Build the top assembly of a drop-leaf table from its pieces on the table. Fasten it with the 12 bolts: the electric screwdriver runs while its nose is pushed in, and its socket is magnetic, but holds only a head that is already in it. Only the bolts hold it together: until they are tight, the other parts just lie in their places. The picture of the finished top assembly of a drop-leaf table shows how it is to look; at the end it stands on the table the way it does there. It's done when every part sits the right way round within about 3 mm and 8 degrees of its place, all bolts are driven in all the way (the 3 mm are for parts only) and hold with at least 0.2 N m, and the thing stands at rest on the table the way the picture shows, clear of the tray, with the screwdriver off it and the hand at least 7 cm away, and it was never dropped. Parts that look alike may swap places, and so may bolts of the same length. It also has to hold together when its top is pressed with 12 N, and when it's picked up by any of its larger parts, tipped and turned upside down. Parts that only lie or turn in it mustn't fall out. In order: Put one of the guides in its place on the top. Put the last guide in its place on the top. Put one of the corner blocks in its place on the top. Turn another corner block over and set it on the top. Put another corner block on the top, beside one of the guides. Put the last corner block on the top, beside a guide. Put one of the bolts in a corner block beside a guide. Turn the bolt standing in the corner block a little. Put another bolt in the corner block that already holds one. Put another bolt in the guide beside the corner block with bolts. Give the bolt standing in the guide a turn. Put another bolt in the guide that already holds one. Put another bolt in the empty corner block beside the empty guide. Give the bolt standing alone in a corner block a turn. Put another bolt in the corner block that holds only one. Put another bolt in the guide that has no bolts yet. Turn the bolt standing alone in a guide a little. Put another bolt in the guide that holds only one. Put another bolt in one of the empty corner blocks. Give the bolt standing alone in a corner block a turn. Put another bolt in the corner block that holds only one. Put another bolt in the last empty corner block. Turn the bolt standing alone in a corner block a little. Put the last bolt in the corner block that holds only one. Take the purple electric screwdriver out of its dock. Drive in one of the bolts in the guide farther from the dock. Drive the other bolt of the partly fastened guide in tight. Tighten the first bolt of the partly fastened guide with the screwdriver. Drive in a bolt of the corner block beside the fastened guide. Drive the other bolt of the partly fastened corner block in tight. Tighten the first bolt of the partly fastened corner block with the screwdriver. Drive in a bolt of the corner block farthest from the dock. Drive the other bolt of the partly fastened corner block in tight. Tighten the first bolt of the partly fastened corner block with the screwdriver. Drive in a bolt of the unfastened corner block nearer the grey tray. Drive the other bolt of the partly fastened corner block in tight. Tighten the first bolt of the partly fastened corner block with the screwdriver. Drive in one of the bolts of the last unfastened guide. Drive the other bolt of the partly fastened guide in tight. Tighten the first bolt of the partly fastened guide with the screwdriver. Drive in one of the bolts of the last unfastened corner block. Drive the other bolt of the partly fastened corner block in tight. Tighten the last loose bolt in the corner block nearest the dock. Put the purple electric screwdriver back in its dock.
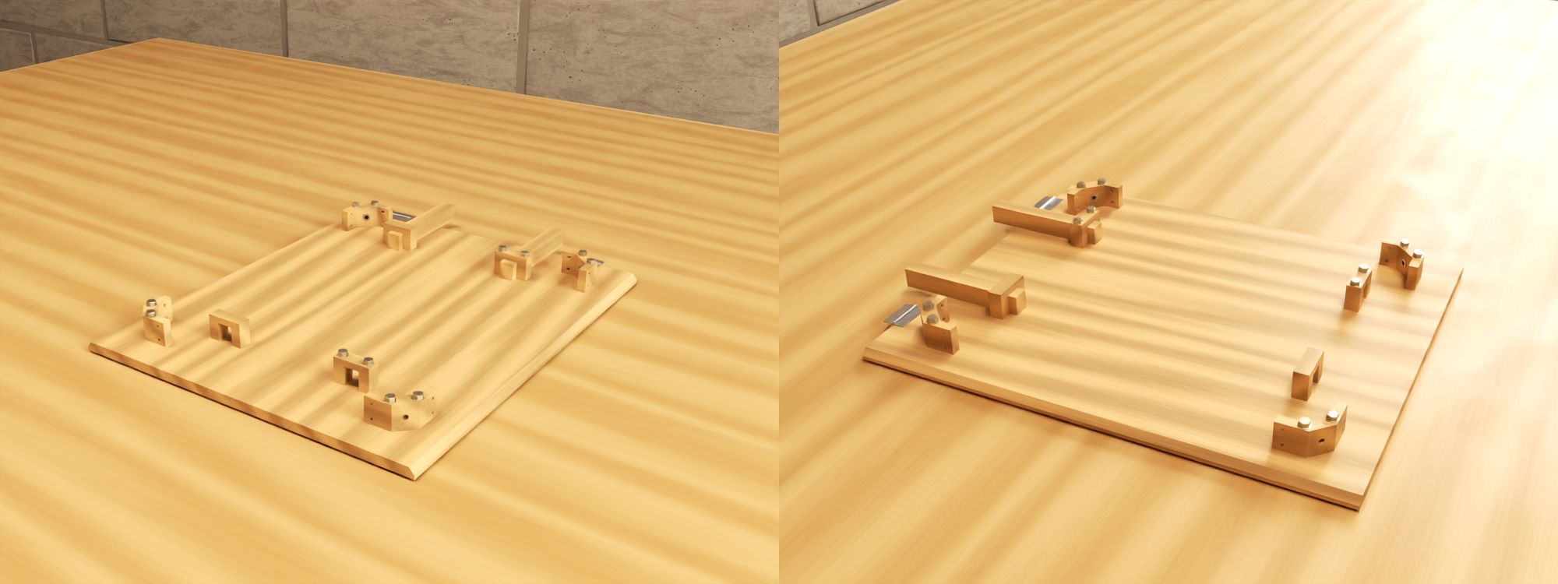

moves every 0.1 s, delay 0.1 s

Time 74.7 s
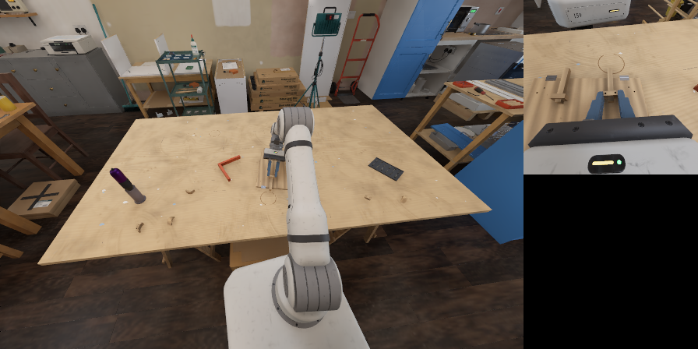C547 R513659395486562423401490510025e525568366 E486548

R499502500499500492500
R499501500500500495500
hold
hold
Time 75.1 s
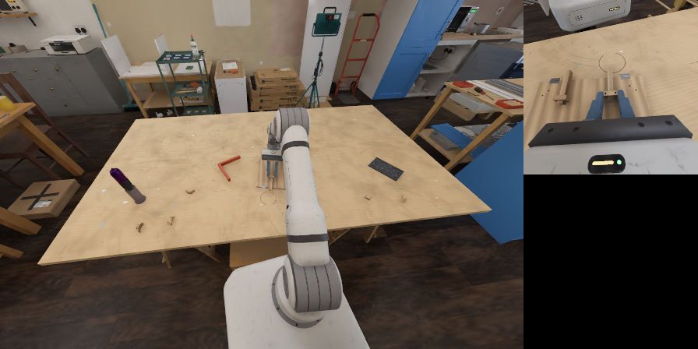C547 R513660396492563422400499510025e522569366 E486548

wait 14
R500500500500501500500
R500501500
R500502500501501500500
R500502500
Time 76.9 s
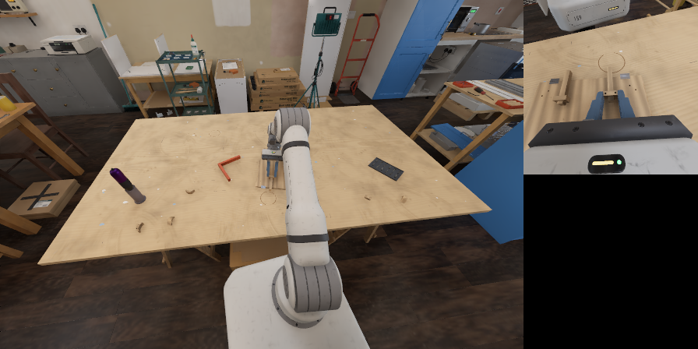C547 R513660396491563423401499511025e523569366 E486548

R500501500
R500502500
hold
hold
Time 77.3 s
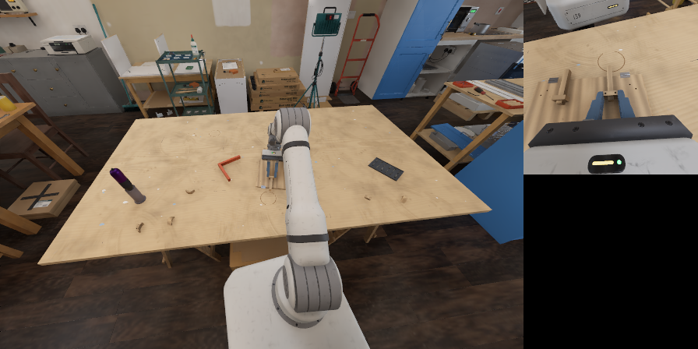C547 R513661396491564423401499511025e523569366 E486548

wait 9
R500500499
R500501499
hold
R500501500
